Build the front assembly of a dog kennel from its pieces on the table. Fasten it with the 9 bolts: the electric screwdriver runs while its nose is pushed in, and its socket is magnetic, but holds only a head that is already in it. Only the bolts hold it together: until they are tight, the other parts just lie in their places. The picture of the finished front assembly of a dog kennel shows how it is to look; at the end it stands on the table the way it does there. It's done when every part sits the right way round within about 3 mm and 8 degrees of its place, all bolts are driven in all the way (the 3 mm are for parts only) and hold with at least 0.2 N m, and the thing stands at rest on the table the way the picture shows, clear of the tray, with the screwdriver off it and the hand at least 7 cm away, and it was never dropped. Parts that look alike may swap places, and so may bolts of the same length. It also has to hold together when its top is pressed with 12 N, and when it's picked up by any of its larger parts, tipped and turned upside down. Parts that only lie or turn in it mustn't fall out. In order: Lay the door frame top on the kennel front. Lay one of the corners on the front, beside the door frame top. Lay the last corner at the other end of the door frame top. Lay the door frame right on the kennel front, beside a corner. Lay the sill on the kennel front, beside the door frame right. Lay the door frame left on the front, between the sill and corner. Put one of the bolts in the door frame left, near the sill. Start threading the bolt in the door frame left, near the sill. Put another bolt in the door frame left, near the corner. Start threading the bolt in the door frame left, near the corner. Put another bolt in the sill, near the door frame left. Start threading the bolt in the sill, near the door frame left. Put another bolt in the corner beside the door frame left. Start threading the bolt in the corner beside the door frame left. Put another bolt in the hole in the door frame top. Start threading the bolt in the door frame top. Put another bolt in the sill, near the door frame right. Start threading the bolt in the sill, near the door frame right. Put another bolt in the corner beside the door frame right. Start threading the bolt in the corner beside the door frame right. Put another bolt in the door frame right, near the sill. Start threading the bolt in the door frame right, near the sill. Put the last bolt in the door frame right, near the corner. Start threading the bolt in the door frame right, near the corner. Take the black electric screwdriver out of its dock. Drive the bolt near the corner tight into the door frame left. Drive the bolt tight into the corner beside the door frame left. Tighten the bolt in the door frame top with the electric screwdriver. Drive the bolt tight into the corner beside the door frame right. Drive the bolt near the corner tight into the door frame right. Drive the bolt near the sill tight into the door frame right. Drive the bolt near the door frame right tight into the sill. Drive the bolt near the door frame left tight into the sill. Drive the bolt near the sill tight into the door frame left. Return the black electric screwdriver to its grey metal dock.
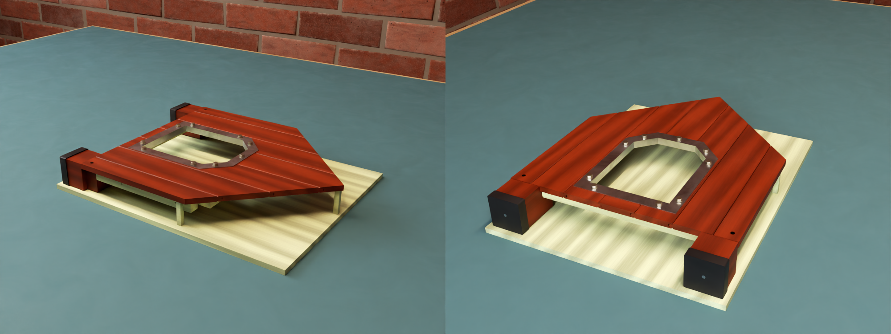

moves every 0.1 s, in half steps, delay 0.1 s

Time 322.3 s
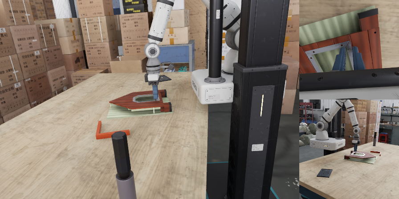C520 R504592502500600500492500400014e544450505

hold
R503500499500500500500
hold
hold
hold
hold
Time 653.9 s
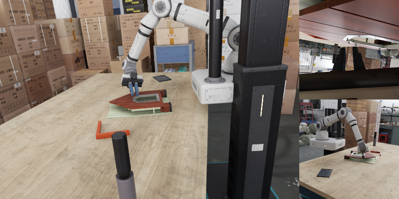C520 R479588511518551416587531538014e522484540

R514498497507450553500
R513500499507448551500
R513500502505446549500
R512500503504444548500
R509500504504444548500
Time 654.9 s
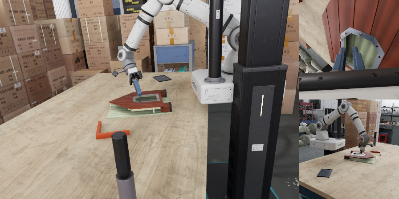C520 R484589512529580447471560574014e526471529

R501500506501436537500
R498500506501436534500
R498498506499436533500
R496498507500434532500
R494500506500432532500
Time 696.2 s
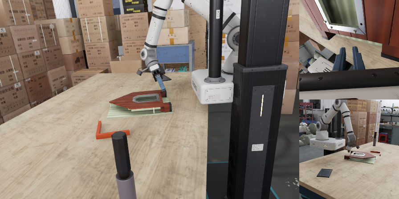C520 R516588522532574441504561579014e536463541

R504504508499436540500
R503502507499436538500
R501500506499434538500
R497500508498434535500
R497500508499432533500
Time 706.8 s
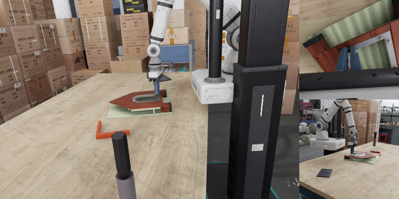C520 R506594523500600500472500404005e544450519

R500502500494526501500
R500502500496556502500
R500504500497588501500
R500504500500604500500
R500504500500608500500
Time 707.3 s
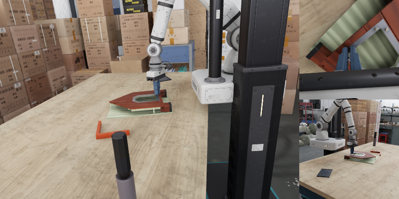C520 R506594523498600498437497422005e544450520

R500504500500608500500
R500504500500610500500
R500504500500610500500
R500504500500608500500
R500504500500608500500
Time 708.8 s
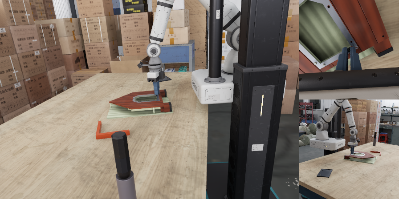C520 R506594524502600502556497583005e543450518

R500504500500608500500
R500504500500608500500
R501504498500608500500
R501504498500608500500
R501504498499608502500
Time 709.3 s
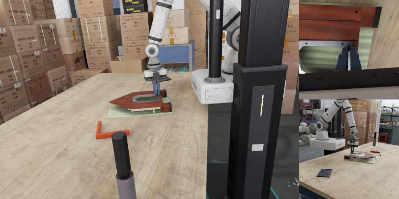C520 R506594524503600500600497508005e543451519

R501504498499608502500
R499504497500608500500
R498504499498608499500
R498504499500608500500
R498504499499608502500
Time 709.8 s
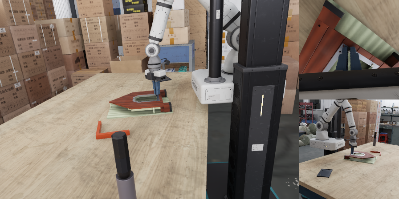C520 R506594523502600497553497416005e543451520

R498504499500604500500
R498504499500570500500
hold
hold
hold
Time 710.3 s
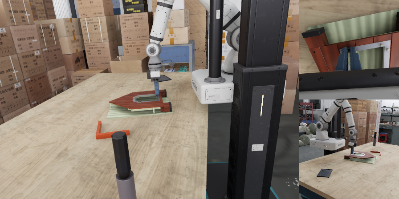C520 R506594523500600497496497400005e543450520

hold
hold
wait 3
R500504500499500502514
R500502500502490501509
R498500499504480501500
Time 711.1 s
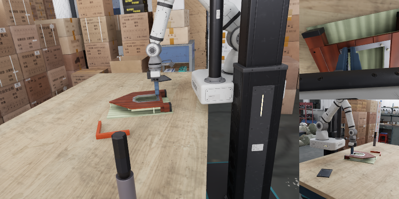C520 R506594523500600497496497400005e543450520

R498500499504482501500
hold
hold
hold
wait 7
R500500500500476500500
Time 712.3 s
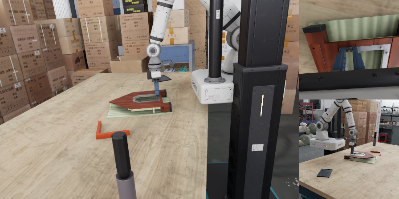C520 R506594523500600499506499400014e543450519

R500502500500438500500
R500502500502412501500
R502500501502406501500
R502498501501406498500
R500500500501406498500
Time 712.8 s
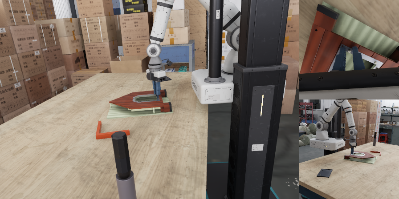C520 R506594523500600500571500429014e543450519

R498500499500404500500
R500500500500404500500
R500500500500406500500
R500500500500406500500
R500500500501406498500
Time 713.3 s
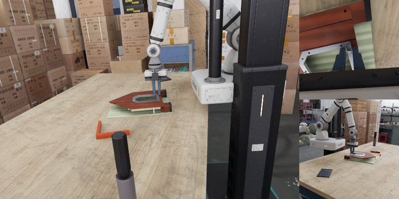C520 R506594524500600500600500509014e543450519

R500500500501404498500
R500500500500404500500
R500500500500406500486
R500500500500430500500
R500500500500466500500
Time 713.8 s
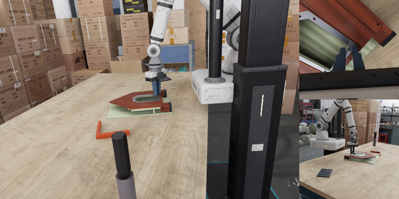C520 R506594524500600500566500575014e543450519

hold
hold
hold
hold
hold
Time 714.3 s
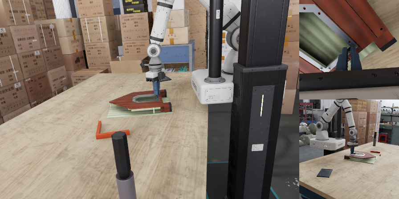C520 R506594524500600500559500580006e543450519

hold
hold
hold
hold
hold
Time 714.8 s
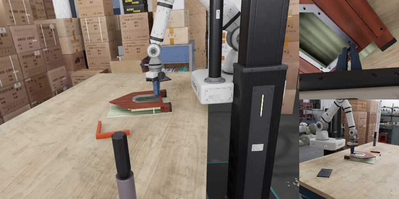C520 R506594524500600500560500580006e543450519

hold
hold
hold
hold
R501500498497500501500
R503500499492500504500
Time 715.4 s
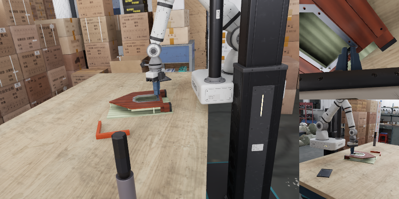C520 R506594524500600500560500580006e543450519

R502502501491516506500
R502502501495554504500
R502502501497584501500
R502502501500598500500
R502502501500600500500
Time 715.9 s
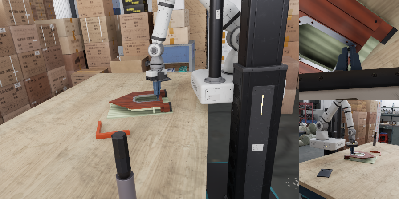C520 R506594524495600496583506556005e544450520

R502502501500600500500
R502502501500602500500
R502502501500602500500
R502502501499600502500
R502502501499600502500
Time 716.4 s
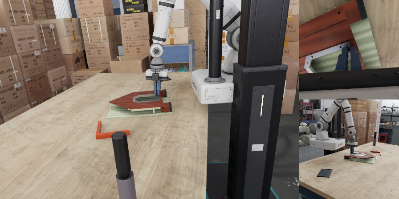C520 R506594524494600502595506468006e544450518

R502502501500600500500
R501502503500602500500
R501502503500586500500
R501502503500548500500
hold
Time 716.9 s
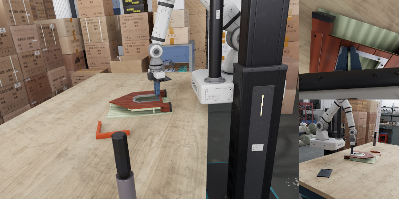C520 R506594523497600506536506407005e544450517

hold
hold
hold
hold
hold
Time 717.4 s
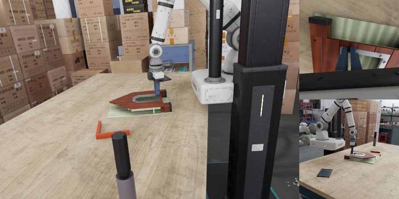C520 R506594523497600506530506405006e543450517

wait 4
R501500503501500498515
R502500501501500498508
hold
R500500500500500500500
hold
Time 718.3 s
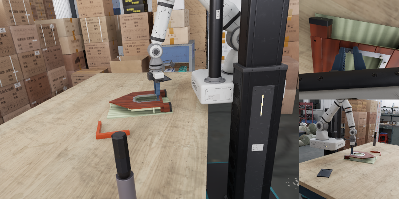C520 R507594524498600506530506405014e543450517

hold
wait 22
R500498500
R500494500
R499488502
R498480506500494500500
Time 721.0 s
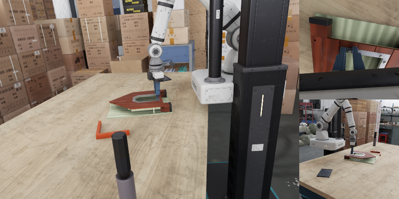C520 R506593523498600506530506405014e544449517

R494472513501486498497
R484472528499474497507
R473476544501460496500
R462484564500444493500
R457492577500432493500
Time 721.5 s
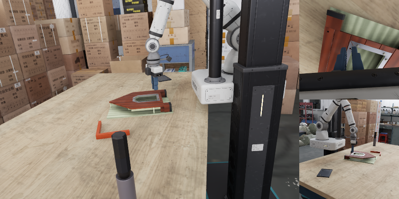C520 R502587531499600506552505415011e547448522

R457498585499426494500
R461500587497424493500
R464500592497424493500
R471500596497424493500
R479500599496422495500
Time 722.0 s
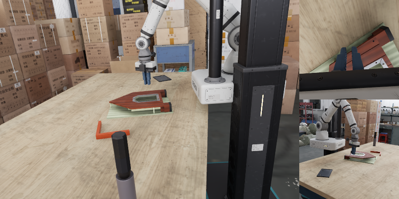C520 R493586551502600503591500459011e543453532

R482498599495422497500
R486498599495424497500
R489498601494424498500
R495498603494422498500
R502500605494422501500
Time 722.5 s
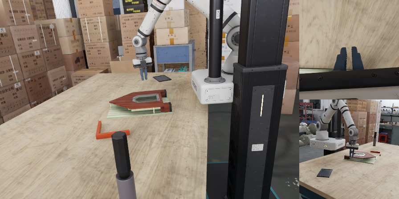C520 R488586578504600500596497528011e542460547

R508502602494424501500
R512502600493424503500
R518500599495422504500
R522496599496422507500
R529496599496424507500
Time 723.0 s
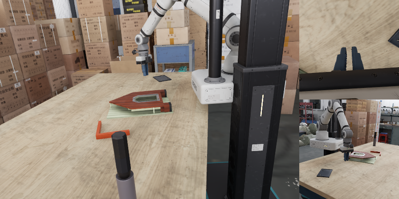C520 R490586605503600496555502584011e544468562

R532498599496424507500
R537500595497424508500
R543502594496424509500
R548500590498424511500
R550500590499424512500
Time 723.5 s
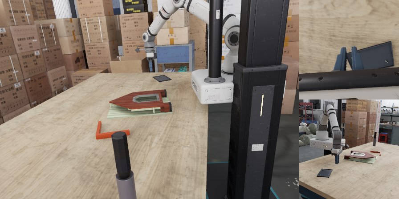C520 R500586634499600491481508598011e552478579

R553500586501424513500
R555506583501428513500
R549518570499438512500
R543530554500450510500
R530542535503466507500
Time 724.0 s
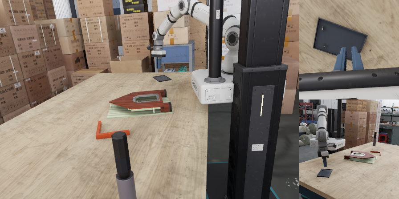C520 R514589654493599488426503567011e561488591

R518552520502482504500
R509552508502492501500
R503542502
R501524498
R501510498
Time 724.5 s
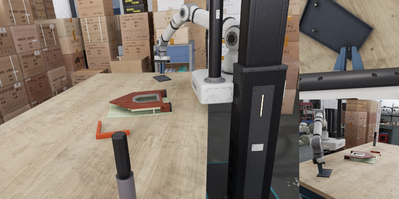C520 R517601658492599489418500557011e561495594

hold
hold
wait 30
R500502500
R500504500
R500508500
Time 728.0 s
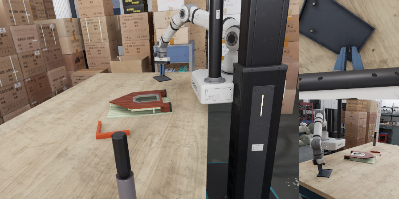C520 R518601658492599489418500558011e561496595

R500510500
R500510500
R502506501
R500504500
R500504500
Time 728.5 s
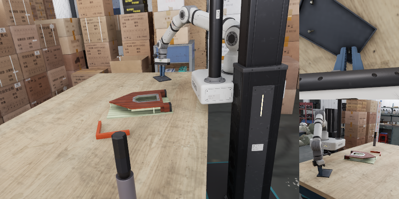C520 R518604658492599489418500558011e561497595

R498506499
R500506500
R500500500
hold
hold
hold
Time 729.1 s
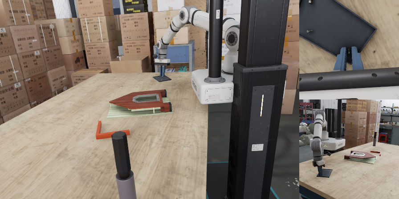C520 R518604658492599489418500558011e561498595

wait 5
R501500498
hold
hold
R499500497
R499500497499498502497
R498500499499498502507
R500500500500500500500
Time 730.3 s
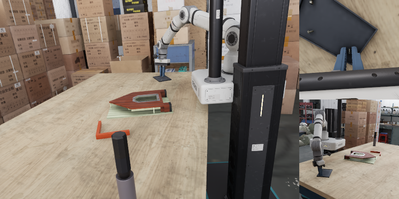C520 R518604658492599489418500557011e561497595

R500500500500500500497
R500500500500500500500
hold
hold
hold
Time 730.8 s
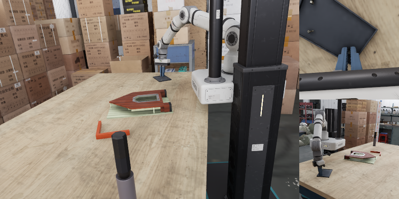C520 R518604658492599489418500557006e561498595

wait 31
R501498498
R499494497
R496490495
R493488488
R494492484
R494500484
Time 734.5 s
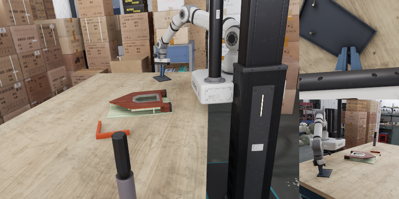C520 R517603657492599489418500557006e561496594

R496508488
R497510493
R499506497
hold
R500500500
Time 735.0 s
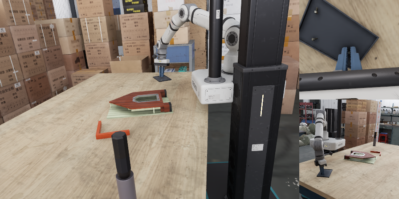C520 R516604654492599489418500557006e560495593

hold
hold
hold
R500500500500500500505
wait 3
R500498500
R500494500
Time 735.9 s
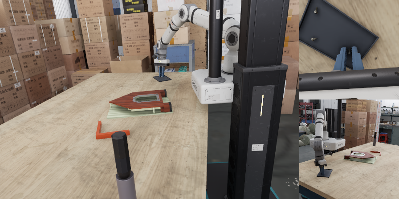C520 R516604654492599489418500557011e560495594

R501488498
R501486498
R500486500
R499490502
hold
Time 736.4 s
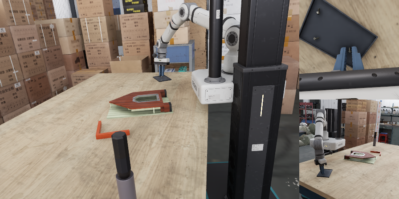C520 R516601654492599489418500557011e560493593

R500498500
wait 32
R500498500
R500494500
R502494504
R506496506
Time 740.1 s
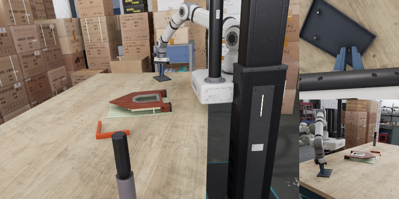C520 R516600655492599489418500557011e560493593

R506500509
R506504509
R506504509
hold
hold
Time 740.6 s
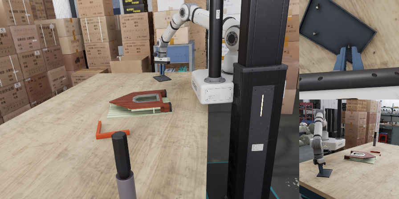C520 R518601657492599489418500557011e561494594

R500502500
hold
R500500500
hold
hold
hold
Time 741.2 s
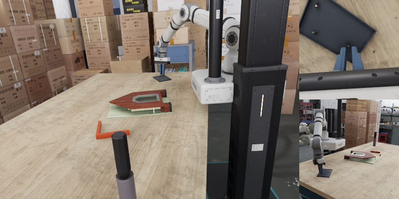C520 R518601657492599489418500557011e561494594

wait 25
R500502500
R500504500498502499500
R502508501
R503510499
R501510498
R498506499
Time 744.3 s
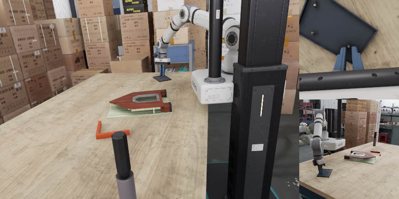C520 R518603657492599488418501558011e561496595

R497506501
R500504500
R500506500
R500506500
R500500500
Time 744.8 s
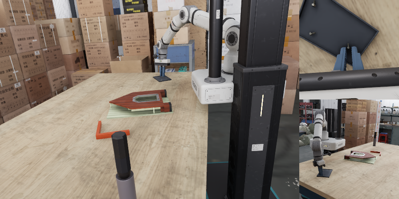C520 R518604657492599488418501558011e561497595

hold
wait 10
R500500500500500500497
hold
hold
hold
